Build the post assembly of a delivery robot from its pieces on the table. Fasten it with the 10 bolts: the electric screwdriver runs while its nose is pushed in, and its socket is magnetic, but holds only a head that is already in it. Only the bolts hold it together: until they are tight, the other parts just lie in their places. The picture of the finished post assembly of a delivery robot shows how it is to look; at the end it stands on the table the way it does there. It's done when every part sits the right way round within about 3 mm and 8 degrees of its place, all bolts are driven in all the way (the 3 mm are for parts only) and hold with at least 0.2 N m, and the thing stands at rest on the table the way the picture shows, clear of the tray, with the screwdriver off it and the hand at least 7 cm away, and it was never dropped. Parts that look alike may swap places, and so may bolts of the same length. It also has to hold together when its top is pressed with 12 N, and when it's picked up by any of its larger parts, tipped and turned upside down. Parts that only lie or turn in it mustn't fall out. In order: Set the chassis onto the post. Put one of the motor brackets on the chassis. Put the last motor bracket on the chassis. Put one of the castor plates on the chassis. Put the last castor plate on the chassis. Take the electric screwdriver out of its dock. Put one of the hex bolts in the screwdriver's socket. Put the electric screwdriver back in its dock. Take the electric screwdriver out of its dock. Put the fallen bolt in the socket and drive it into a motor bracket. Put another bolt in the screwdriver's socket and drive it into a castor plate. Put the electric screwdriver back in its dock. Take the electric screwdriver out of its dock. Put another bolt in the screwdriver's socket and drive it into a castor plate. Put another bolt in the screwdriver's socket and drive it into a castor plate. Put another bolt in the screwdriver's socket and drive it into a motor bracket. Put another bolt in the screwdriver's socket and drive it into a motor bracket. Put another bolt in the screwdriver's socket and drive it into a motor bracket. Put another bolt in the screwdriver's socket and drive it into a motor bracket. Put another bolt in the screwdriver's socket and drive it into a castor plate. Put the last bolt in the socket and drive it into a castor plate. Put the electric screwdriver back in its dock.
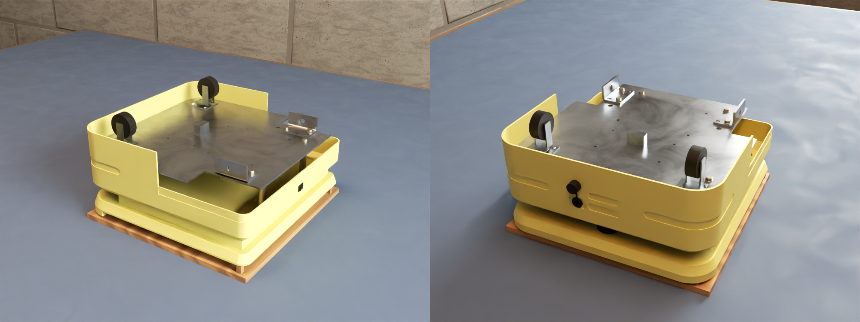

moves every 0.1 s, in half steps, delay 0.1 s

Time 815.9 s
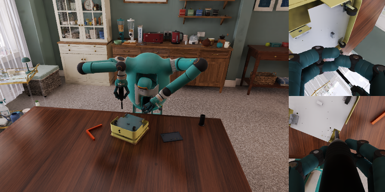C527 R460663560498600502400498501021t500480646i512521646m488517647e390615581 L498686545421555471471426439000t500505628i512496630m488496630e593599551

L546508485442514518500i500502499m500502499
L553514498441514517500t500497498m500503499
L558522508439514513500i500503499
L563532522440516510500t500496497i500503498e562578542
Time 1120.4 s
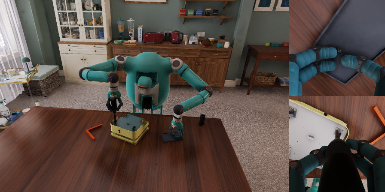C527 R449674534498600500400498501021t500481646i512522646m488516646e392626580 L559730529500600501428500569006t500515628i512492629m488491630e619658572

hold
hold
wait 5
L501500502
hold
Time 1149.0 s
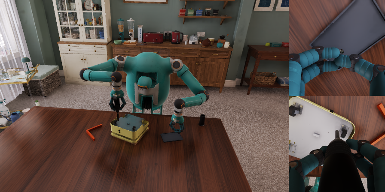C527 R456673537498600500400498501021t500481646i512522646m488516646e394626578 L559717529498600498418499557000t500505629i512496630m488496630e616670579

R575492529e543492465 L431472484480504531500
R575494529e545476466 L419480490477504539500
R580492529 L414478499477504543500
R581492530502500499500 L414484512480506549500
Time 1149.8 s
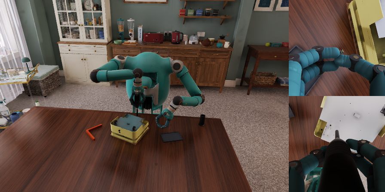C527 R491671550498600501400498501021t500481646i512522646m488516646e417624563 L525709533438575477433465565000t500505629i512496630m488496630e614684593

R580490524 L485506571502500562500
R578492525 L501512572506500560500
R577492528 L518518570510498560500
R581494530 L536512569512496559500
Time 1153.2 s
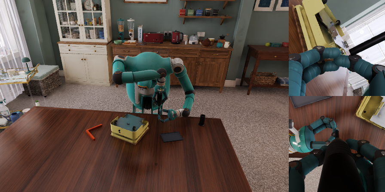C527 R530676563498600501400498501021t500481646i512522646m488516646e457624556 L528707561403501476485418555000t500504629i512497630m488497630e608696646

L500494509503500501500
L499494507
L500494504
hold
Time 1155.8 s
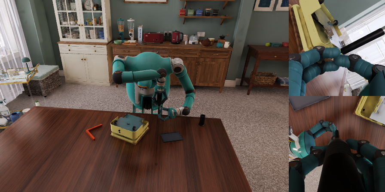C527 R530676563498600502402498518021t500481646i512522646m488516646e457623556 L528704563403501476486417554000t500504629i512497630m488497630e609695647

R503498496500600500500
R502498499500540500500
R499498503500458500500e503506501
R497498504500408500500
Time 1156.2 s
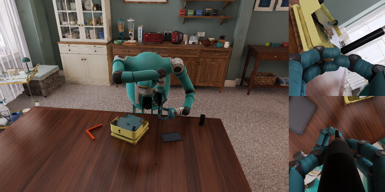C527 R530676563499600502419498559021t500481646i512522646m488516646e456623556 L528704563403501476486417554000t500504629i512497630m488497630e609695647

R496498505500394500500
R495498503500392500500
R495500503500392500500 L502500499
R495498503500394500500
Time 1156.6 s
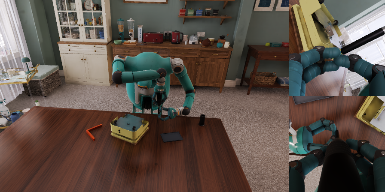C527 R529676563498600501401498484021t500481646i512522646m488516646e456624556 L528704563403501476486417554000t500504629i512497630m488497630e609695647

R496498500500398500500 L500498500
R498498501501460502500 L500498500
R501500502501542502500
R504500500500592500500
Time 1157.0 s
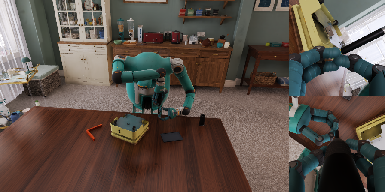C527 R529676563497600500418498442021t500481646i512522646m488516646e456623556 L528704563403501476486417554000t500504629i512497630m488497630e609695647

R504500498500606500500 L502500499
R504500498500576500500
R502500499500532500500
hold
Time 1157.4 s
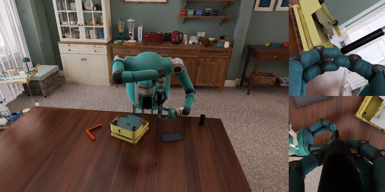C527 R530676563498600501400498501021t500481646i512522646m488516646e456623556 L528704563403501476486417554000t500504629i512497630m488497630e610695647

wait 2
Lt500497498i500503499m500503499
Lt500498499i500502499m500502499
L500502500
L498506501t500499499i500501499m500501499
L498510501
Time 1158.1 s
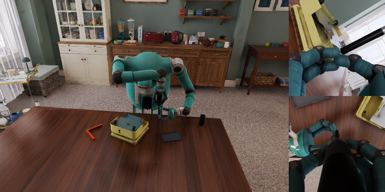C527 R530676563498600501400498501021t500481646i512522646m488516646e456623556 L528705563403501476486417554000t500504629i512497630m488497630e609695647

L500516500
L500514500t500498499i500502499m500502499
L499508503i500501499
Li500501500
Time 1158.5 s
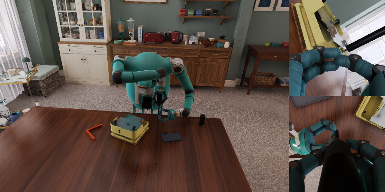C527 R530676563498600501400498501021t500481646i512522646m488516646e456623556 L528707563403501476486417554000t500504629i512498630m488496630e608696647

Lt500499499i500499500m500501499
Lt500499500m500501500
Li500499500
Li500501500
Li500501500
hold
Lt500500499
Li500499500
hold
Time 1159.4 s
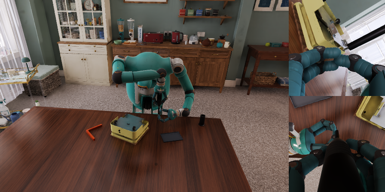C527 R530676563498600501400498501021t500481646i512522646m488516646e456623556 L528708563403501476486417554000t500505629i512498630m488496631e608696647

Lt500499499i500501500
R500496500 L502500499i500501500
R500492500 L512502501t500501500i500498500m500499499
R500486500 L525502505t500504501i500495501m500496500
R500472500 L544500511498500496500t500514501i500485501m500487500
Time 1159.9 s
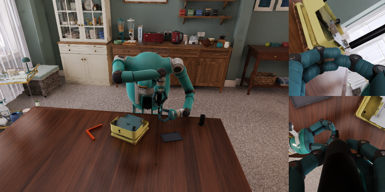C527 R530676563498600501400498501021t500481646i512522646m488516646e456623556 L530708563403501476486417554000t500505629i512497630m488496630e609696648

R497454499 L559494510495500489500t500521501i500481500m500481500
R489434497 L571476497488502472500t500524502i500474504m500474504
R473428491e477440503 L575460484483504457500t500521507i500477508m500477508
R446446483 L576452481481508449500t500513506
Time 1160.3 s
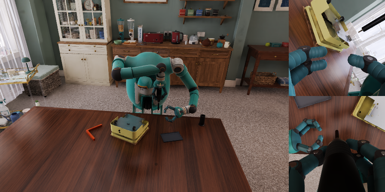C527 R528664563498600501400498501021t500481646i512522646m488516646e456618556 L544705564404514476474424559038t500529631i512473633m488473633e617690650

R420468476 L576448481480510447500
R409480472 L577448479481514445500
R408482473e411476514 L576446477481516445500
R410490474e413468522 L578448476482520447500
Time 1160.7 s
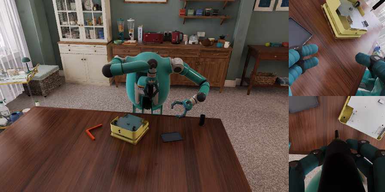C527 R511658557499600501400499501021t500481646i512522646m488516646e440612557 L561694559415549479453450573058t500538637i512463638m488463638e637671642

R411494476 L578450476484522447500
R411496476501500502500 L578448476487524448500t500501500
R410498474 L576448477489526447500t500501501
R413498470 L574448478491530448500
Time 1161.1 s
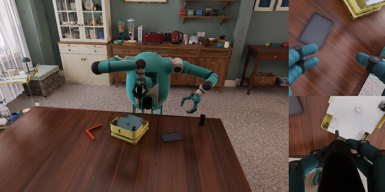C527 R491657552498600501400498501021t500481646i512522646m488516646e421608563 L579683554438577485452478585059t500539637i512462638m488462638e647649631

R412498469 L574450478494532449500
R410498470 L571452477499532449500
R410500470 L569454476501532450500
R411510471 L569454476502534452500
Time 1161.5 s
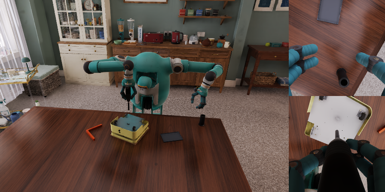C527 R471657545498600502400498501021t500481646i512522646m488516646e405610570 L596673549469595493470497595060t500539638i512462638m488462638e650628620

R415522474 L565458478504532455500
R419532474 L552466482505524466500e479420472
R424540474e460514536 L537476490504516478500e491474482
R440546479 L518490495
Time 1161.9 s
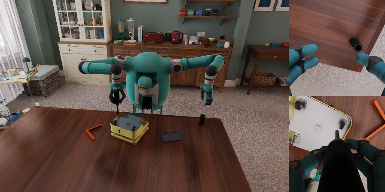C527 R452663539498600502400498501021t500481646i512522646m488516646e393613579 L609665545497600500491500600060t500539638i512462638m488462638e646607612

R461540486
R480546497
R493538499
R500526500
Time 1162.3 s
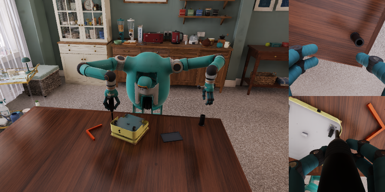C527 R444673537498600502400498501021t500481646i512522646m488516646e389617584 L611664545500600500492500600060t500539638i512462638m488462638e646607611

R502516499
hold
hold
hold
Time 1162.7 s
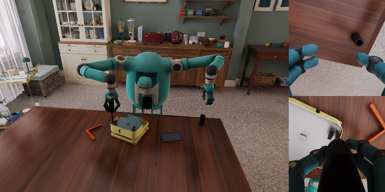C527 R445676536498600502400498501021t500481646i512522646m488516646e389620584 L611664545500600500492500600060t500539638i512462638m488462638e646607611

hold
hold
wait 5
R501500502
R501504502
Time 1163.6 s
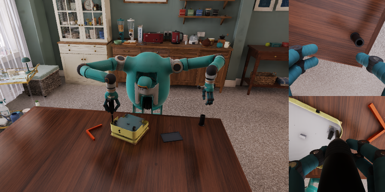C527 R445676536498600501400498501021t500481646i512522646m488516646e389620584 L611664545500600500492500600060t500539638i512462638m488462638e646607611

R503510501
R503516501
R503518501
R503514501
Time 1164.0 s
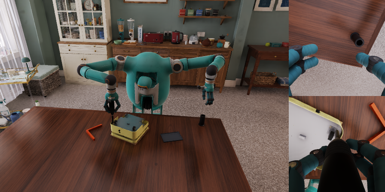C527 R445679537498600501400498501021t500481646i512522646m488516646e389621584 L611664545500600500492500600060t500539638i512462638m488462638e646607611

R503510501
R502506499
hold
hold
